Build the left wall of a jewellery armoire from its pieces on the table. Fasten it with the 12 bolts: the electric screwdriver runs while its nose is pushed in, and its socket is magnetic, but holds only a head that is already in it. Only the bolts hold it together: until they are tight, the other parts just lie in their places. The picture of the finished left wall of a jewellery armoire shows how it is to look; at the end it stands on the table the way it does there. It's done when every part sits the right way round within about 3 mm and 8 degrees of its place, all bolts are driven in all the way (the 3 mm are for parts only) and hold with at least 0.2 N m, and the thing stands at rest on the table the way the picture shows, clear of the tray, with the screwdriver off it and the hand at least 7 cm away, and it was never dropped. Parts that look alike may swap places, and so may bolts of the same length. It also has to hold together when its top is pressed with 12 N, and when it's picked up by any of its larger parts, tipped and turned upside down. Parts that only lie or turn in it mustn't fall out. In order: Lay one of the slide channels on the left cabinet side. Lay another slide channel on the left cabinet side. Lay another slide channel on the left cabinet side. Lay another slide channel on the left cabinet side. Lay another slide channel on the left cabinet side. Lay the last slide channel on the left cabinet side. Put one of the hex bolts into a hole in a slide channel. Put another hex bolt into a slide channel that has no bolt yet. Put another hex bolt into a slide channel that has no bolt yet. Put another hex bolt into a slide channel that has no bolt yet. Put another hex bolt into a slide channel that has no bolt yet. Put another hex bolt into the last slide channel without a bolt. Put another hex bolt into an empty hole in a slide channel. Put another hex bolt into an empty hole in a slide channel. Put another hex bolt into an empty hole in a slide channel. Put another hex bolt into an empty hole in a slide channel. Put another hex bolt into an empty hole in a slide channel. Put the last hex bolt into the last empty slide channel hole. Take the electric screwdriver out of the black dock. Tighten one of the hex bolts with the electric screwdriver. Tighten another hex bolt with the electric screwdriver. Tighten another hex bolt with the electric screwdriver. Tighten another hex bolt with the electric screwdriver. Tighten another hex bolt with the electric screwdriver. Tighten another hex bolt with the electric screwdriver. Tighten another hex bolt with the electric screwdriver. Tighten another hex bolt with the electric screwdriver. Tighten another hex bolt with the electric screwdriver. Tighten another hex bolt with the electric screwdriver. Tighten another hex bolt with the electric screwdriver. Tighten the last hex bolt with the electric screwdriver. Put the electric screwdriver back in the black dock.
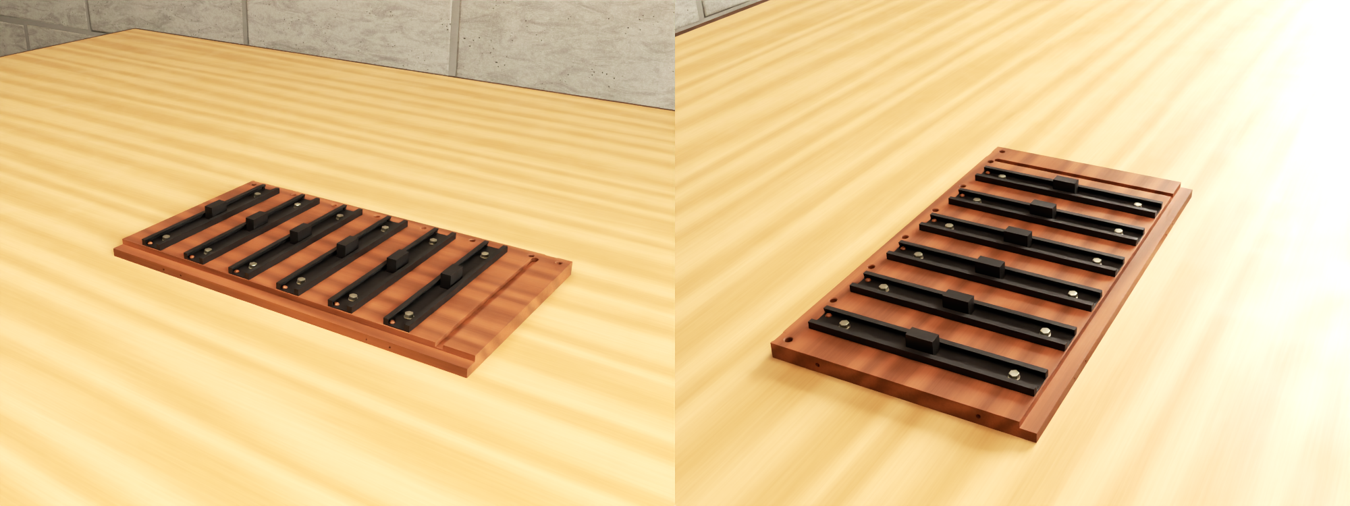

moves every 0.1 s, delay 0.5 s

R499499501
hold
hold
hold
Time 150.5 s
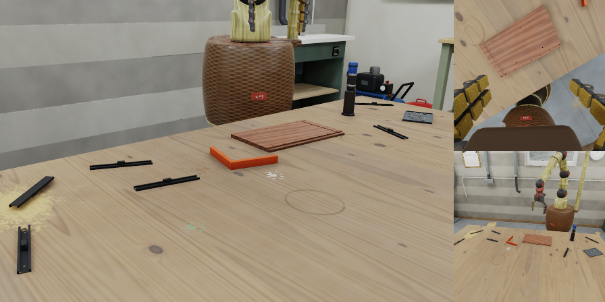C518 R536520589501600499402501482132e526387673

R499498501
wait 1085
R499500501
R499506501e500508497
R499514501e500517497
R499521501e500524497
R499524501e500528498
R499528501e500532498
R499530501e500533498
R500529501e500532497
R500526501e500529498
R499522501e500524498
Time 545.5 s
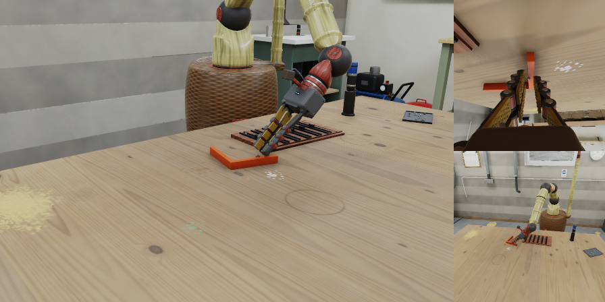C518 R527585516435570470543501410015e542463608

R501502501493500515500
R500501502494501513506
R500500502495500509500
R499499501497500505500
hold
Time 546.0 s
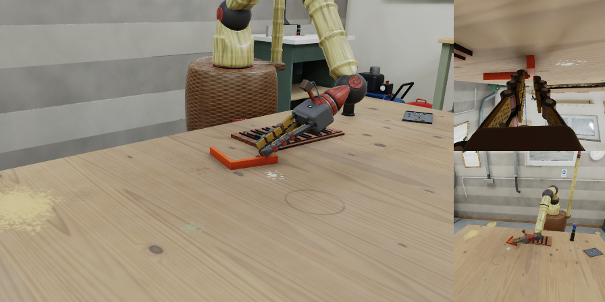C518 R527586517418544462542501409015e551478607

hold
hold
hold
hold
hold
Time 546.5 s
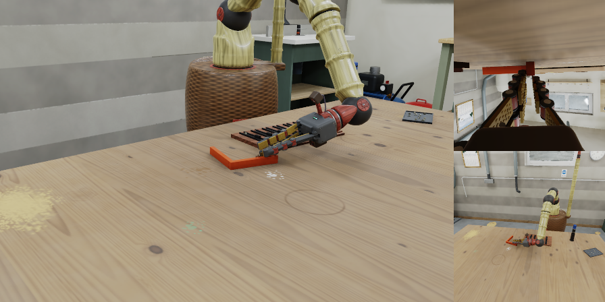C518 R527587517413529460541501409011e554487605

hold
hold
R499498501
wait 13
R497499501
R495499501500499500500
R494499501
R495499500
R496499499
R496499499
hold
R497499501
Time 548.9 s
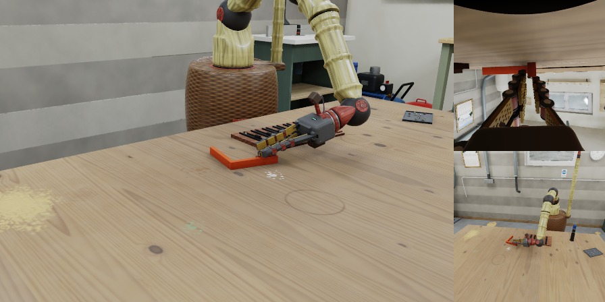C518 R526587517413529460542501409011e554486605

hold
hold
hold
hold
hold
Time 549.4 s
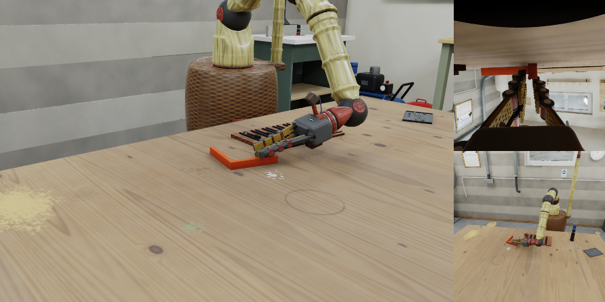C518 R524588516413529460542501409011e553487605

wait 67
R500498500
R500498500500501500500
hold
hold
hold
hold
hold
hold
hold
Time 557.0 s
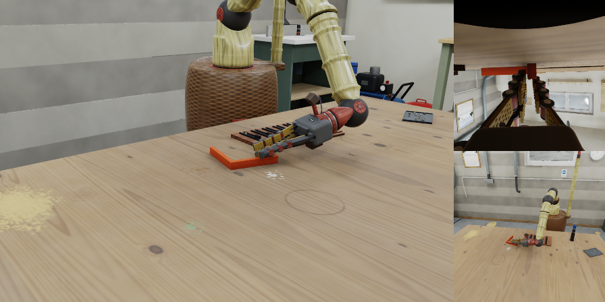C518 R525588516413529460541501409011e553487605

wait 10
R499498501500500500496
hold
hold
hold
hold
hold
hold
hold
hold
hold
R499498501
R499497501
R499493502
R498488502
R498484503500500499500
R498481504500500498500
R498482510502500496500
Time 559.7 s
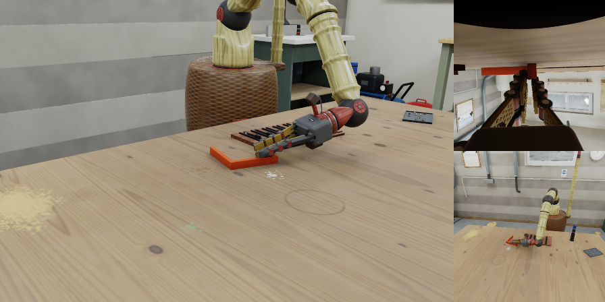C518 R525587516413529460542501409007e553487605

R498485517504501492500
R497490525506501486500
R497494533508500482500
R497498538509500479500
R499500539510501478500
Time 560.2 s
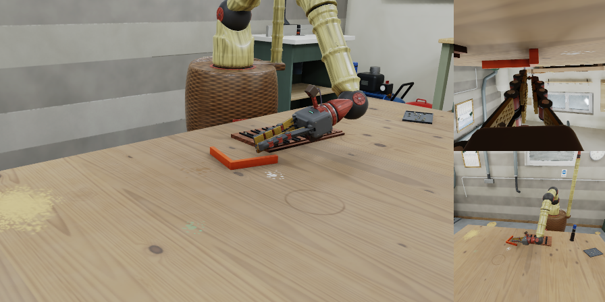C518 R524581517413531460542500409007e552478607

R499501539511501477500
R498501539511501477500
R498501539511501477500
R498502539511501477500
R498501539511501477500
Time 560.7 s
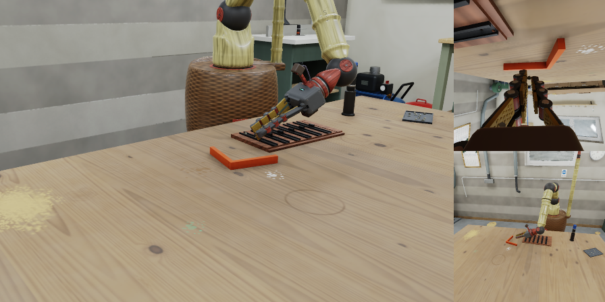C518 R524578533427559466542500409007e543453619

R498500540511501477500
R498499539511501477500
R498500538511500477500
R498502533509500479500
R498506526507501483500
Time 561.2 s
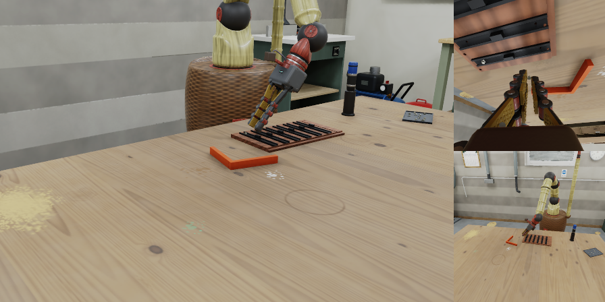C518 R524579554457588480542500409007e529434630

R499509519506500488500
R500510511504500493500
R500509505
R500505502
R500501501
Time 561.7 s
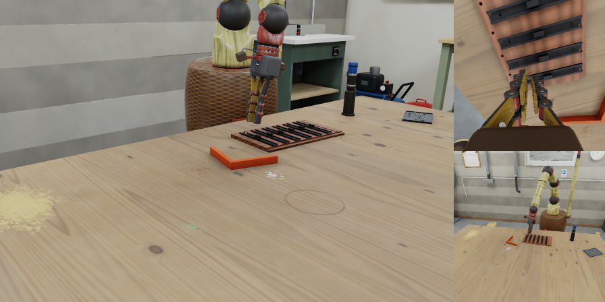C518 R523580573493600496541499409007e516425636

R500499501
hold
hold
hold
hold
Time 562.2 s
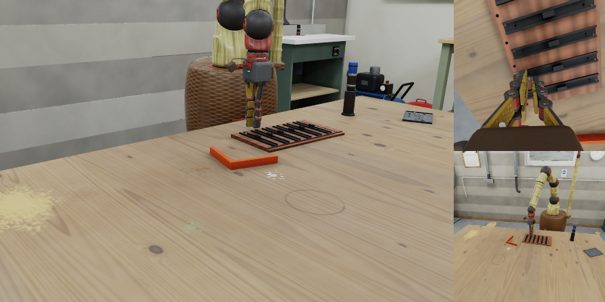C518 R523584577501600500541500409007e514426633

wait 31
R499499501
R500501501
R500503500
R500503500
R499502500
R499501500
hold
R499500501
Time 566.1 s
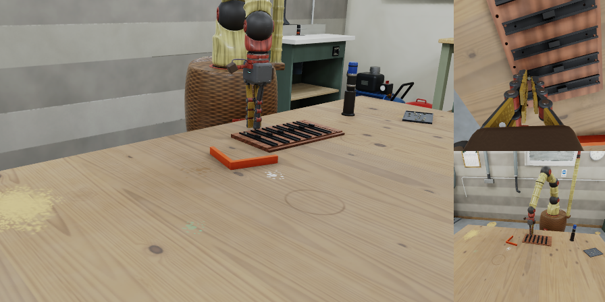C518 R523585577501600500541500409007e514427633

hold
hold
R500499501
hold
R501499501
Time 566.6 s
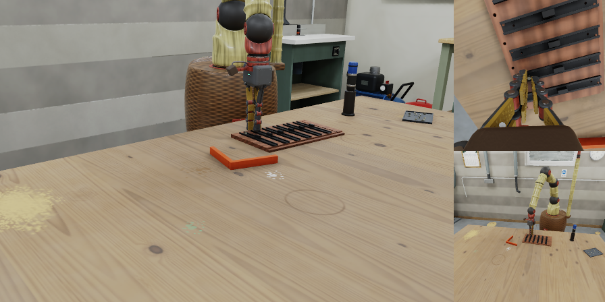C518 R523587576501600500541500409007e514428632

R500498500
hold
hold
R499499501
R499499502
R499500502
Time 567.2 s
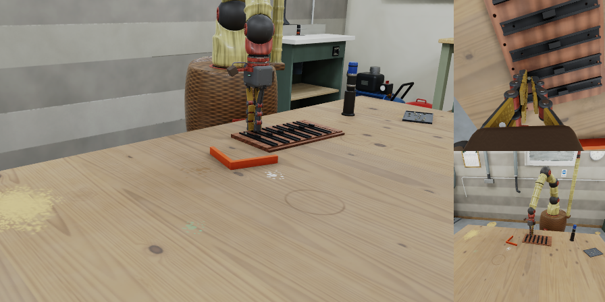C518 R523587576501600500541500409007e515428632

hold
hold
R499500501
hold
hold
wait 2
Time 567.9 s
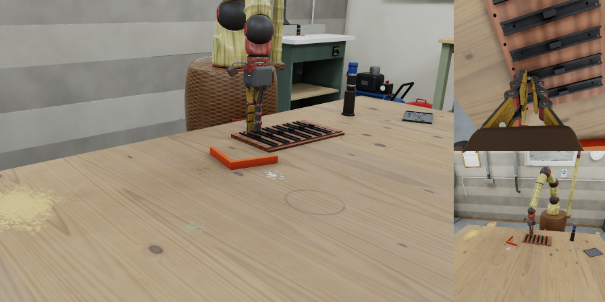C518 R523587577501600500541500409007e515428631

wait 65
R499499501500500500505
hold
hold
hold
R499500501500500500505
R499500501500500500497
R499499501
R499497501
R500493501
R501487501
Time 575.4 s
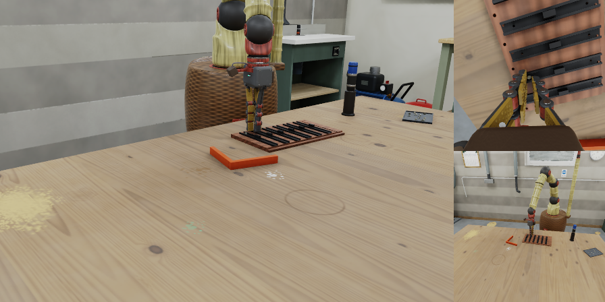C518 R523587577501600500541500409012e514428631

R505483501500502500507
R514482501500505500500
R525484502500507500500
R536490503500510500500
R544496504501513501500
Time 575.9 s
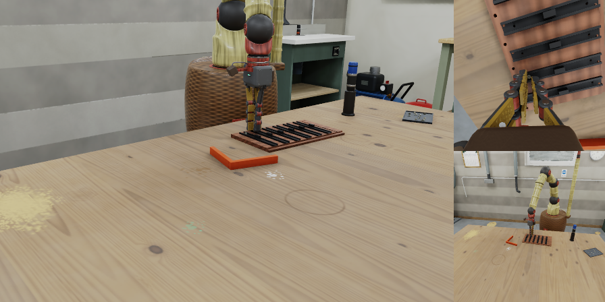C518 R523586577501600500541500409008e514427633

R548498504501515501500
R549498505501516500500
R548498505500516500500
R547499506500515500500
R547499507501515499500
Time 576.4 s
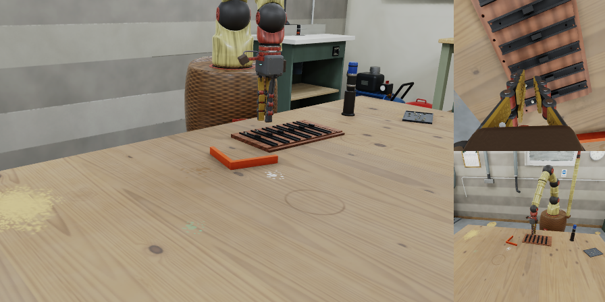C518 R536579578500600500529500404015e522424637

R548499507501516499500
R548500510501516500500
R548500511501516500500
R547499512501517499500
R547499512501517499500
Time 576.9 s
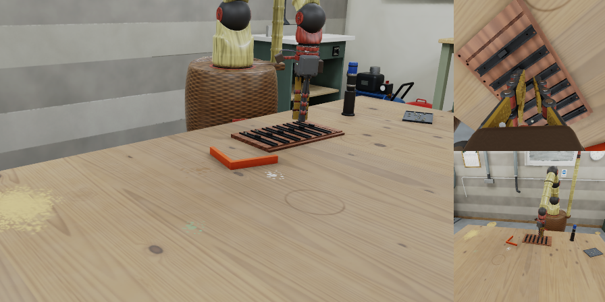C518 R562579580498600502501502400015e535427638

R546500514501516499500
R546500516501516499500
R545499519501517499500
R544498521501517499500
R542498523501516499500
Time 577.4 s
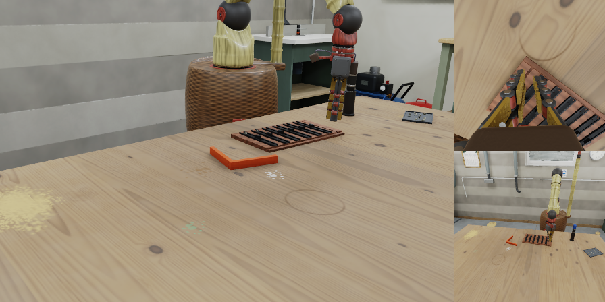C518 R588580586498600504470503405015e549432639

R540499526501516499500
R540499527502517499500
R540499529502517499500
R539499531501516499500
R537499534501516499500
